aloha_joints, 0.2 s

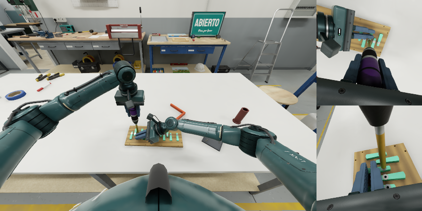R joints 57 20 -89 79 114 -28 116, 441 111 33, 0 86 -51, 100 0 0, 7. L joints 69 29 -64 98 73 -108 63, 468 115 182, 2 0 -100, -1 100 0, 32. Torso joints 379. Base. Head 0 42. Camera 112 0 554, 74 0 -67, 0 -100 0
[1.211, 0.500, -1.112, 1.711, 1.279, -1.877, 1.095, 0.29, 0.988, 0.346, -1.561, 1.384, 1.990, -0.495, 2.020, 0.07, 0.379, 0.000, 0.000, 0.000, 0.003, 0.733]

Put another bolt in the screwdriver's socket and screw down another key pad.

[1.206, 0.503, -1.115, 1.715, 1.272, -1.870, 1.093, 0.00, 0.988, 0.345, -1.561, 1.380, 1.990, -0.497, 2.021, 0.08, 0.379, 0.000, 0.000, 0.000, 0.003, 0.733]
